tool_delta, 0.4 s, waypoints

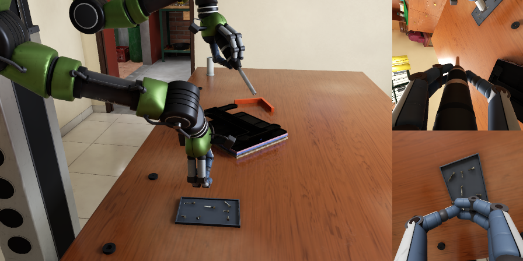R 15 445 652, 12 99 -3, -31 1 -95, 0, tips 0 -4 128, 12 4 130, -12 5 130. L 97 205 889, 46 67 -59, -43 75 51, 20, tips 0 20 144, 12 -16 146, -12 -17 145. Base. Camera 511, -1 42 91, 100 2 0

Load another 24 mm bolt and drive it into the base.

R540451474528530447501t500500500i500498499m500498499 L500500499500500500485t500469484i500521491m500525488 B500500500
